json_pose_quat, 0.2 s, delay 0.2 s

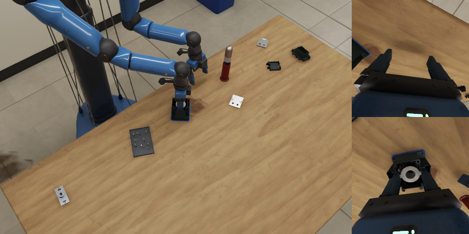R 477 171 70, 0 -1 -100, -73 68 -1, 55. L 393 360 54, 21 3 -98, -17 99 0, 94. Base. Camera 1246 -477 1359, -45 37 -81, 63 77 -1
{"right": {"position": [0.477, 0.171, 0.070], "rotation": [0.000, 0.399, -0.917, 0.003], "gripper": 0.055}, "left": {"position": [0.393, 0.360, 0.054], "rotation": [0.105, -0.086, 0.991, 0.007], "gripper": 0.094}, "base": [0.000, 0.000, 0.000]}

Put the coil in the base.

{"right": {"position": [0.478, 0.171, 0.066], "gripper": 0.045}}
